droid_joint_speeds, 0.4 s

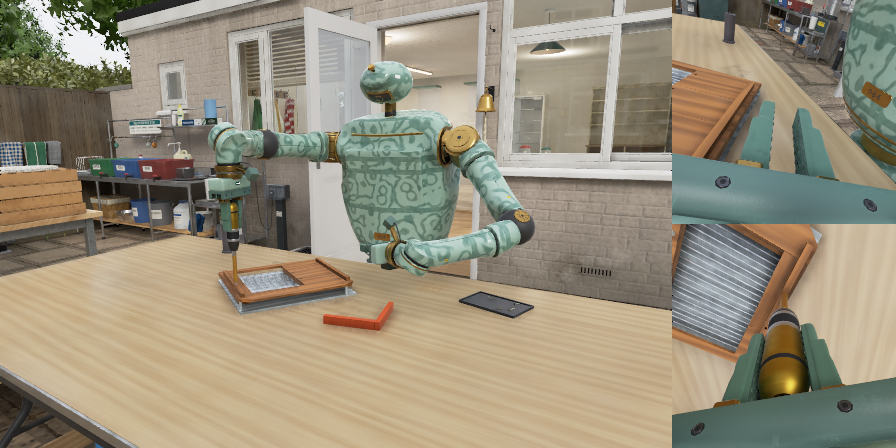R joints 105 11 -91 43 -125 114 74, 661 -148 962, 0 -1 -100, 98 18 0, 30. L joints 44 42 -54 93 164 -89 111, 383 83 873, -42 -90 -8, -91 42 0, 18. Torso joints 259. Base. Camera 1456 730 1182, -80 -56 -19, -57 82 -2

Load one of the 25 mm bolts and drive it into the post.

[-0.05, 0.00, 0.01, -0.01, 0.00, -0.06, 0.02, 0.84, 0.00, 0.00, 0.00, -0.01, 0.00, 0.00, 0.00, 0.84, 0.000, 0.000, 0.000, 0.000]
